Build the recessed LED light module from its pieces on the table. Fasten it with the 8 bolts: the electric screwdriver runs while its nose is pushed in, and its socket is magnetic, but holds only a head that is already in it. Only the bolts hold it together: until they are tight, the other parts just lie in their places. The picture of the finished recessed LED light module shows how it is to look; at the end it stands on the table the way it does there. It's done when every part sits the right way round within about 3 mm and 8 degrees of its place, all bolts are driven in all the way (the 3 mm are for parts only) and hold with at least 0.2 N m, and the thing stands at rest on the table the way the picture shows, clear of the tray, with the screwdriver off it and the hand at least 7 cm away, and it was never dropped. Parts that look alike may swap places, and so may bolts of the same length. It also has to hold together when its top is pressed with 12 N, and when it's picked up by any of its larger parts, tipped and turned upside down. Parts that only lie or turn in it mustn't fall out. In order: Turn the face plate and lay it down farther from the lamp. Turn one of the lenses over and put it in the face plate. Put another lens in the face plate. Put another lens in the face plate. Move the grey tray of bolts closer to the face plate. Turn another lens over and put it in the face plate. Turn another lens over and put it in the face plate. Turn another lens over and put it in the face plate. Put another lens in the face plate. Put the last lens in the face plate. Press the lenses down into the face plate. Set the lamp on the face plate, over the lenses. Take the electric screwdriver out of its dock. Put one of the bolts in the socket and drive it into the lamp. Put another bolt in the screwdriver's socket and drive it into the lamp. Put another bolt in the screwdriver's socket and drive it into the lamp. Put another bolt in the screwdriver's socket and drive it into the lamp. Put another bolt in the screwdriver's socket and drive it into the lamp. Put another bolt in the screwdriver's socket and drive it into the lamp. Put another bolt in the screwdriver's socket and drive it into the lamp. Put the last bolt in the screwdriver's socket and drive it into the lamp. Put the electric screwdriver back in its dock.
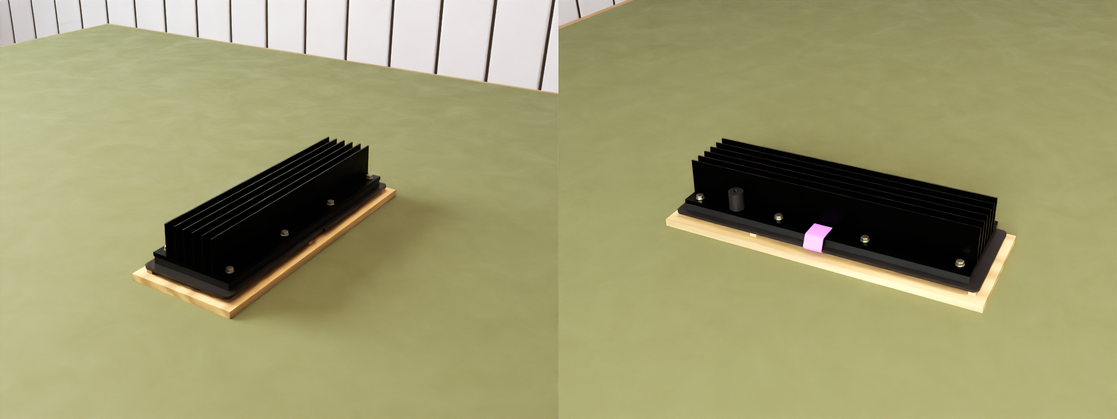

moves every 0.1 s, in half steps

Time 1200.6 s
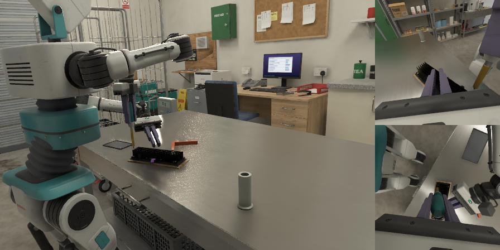C514 R436574560500600500544499590030e496499515 L463601555534547418408500461012e367553601

hold
hold
hold
hold
hold
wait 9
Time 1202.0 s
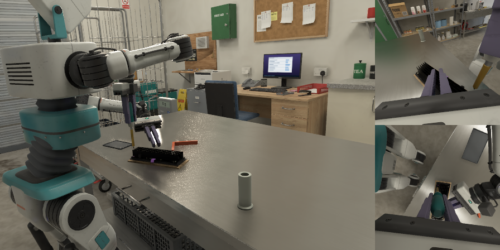C514 R436574560500600500544499590030e496499515 L463601555534547418408500461012e367553601

hold
hold
hold
hold
hold
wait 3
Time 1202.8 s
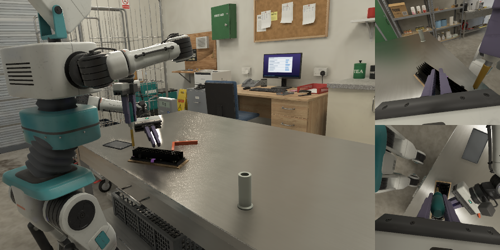C514 R436574560500600500544499590030e496499515 L463601555534547418408500461012e367553601

hold
hold
hold
hold
hold
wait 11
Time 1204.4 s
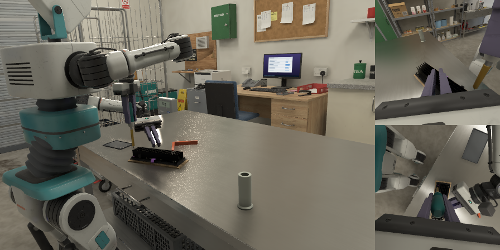C514 R436574560500600500544499590030e496499515 L463601555534547418408500461012e367553601

hold
hold
hold
hold
hold
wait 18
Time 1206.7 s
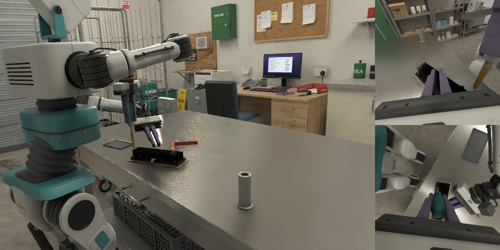C514 R436574560500600500544499590030e496499515 L463601555534547418408500461012e367553601

hold
hold
hold
hold
hold
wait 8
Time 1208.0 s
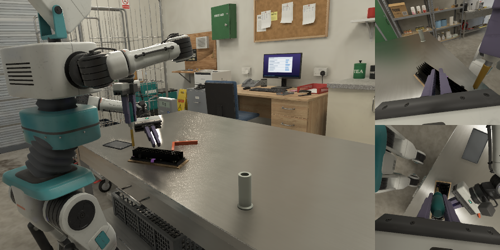C514 R436574560500600500544499590030e496499515 L463601555534547418408500461012e367553601

hold
hold
hold
hold
hold
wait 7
